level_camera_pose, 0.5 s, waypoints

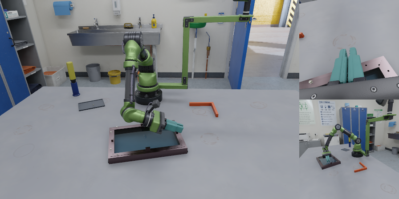R 102 507 732, 94 35 -3, -3 0 -100, 6. Camera 581, -2 45 89, 100 4 0
R526627433594535497497500400006

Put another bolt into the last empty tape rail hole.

R526628428594535497497500400000
